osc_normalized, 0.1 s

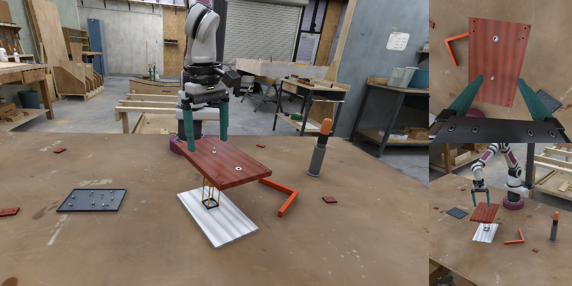R 421 19 207, -2 11 -99, 43 -89 -11, 80. Camera 910 -54 407, -91 16 -38, 15 99 7

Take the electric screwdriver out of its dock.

[0.012, 0.111, 0.045, -0.010, 0.000, 0.116, -0.40]
